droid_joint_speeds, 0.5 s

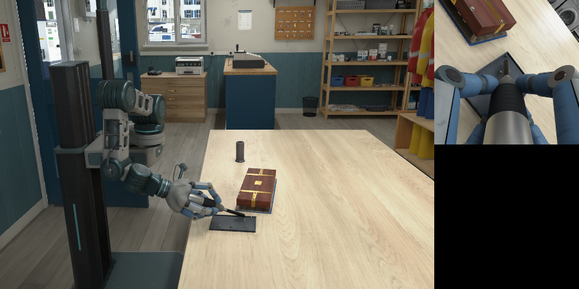R joints 52 49 62 115 -62 18 -6, 406 -400 819, 88 13 -45, 14 -99 -1, 24, tips 0 -27 155, 28 0 156, 0 16 156, -15 0 156. Torso joints 578. Base. Camera 431 -1495 1374, -1 95 -30, 100 1 -1

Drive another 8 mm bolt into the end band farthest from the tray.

[0.01, -0.01, 0.03, -0.03, -0.01, 0.01, -0.01, 0.94, 0.000, 0.000, 0.000, 0.000, 0.000, 0.000, 0.000, 0.000, 0.000, 0.000, 0.000, -0.002, 0.000, 0.000, 0.000, 0.000]
